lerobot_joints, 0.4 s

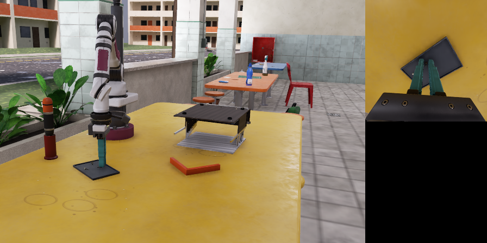R joints 65 45 101 -11 40 85, 171 -378 783, 0 0 -100, 33 -94 0, 12. Camera 773 -1317 1193, -31 92 -23, 94 33 3
{"j1.pos": 65.5, "j2.pos": 44.9, "j3.pos": 101.1, "j4.pos": -10.8, "j5.pos": 40.0, "j6.pos": 85.2, "grip.pos": 14}

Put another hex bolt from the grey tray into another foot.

{"j1.pos": 65.3, "j2.pos": 45.7, "j3.pos": 100.9, "j4.pos": -10.5, "j5.pos": 39.2, "j6.pos": 84.2, "grip.pos": 14}
